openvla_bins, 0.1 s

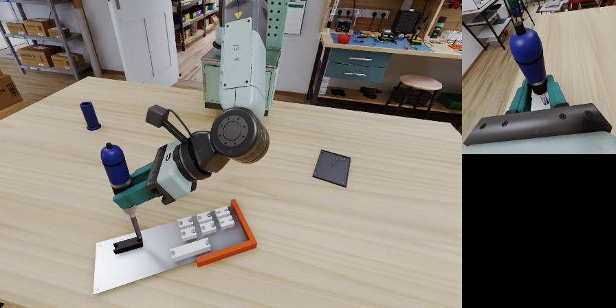R -179 64 422, -87 40 28, -2 -61 79, 32. Camera 1247, 3 -79 -61

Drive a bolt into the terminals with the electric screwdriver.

128 128 128 128 128 128 1
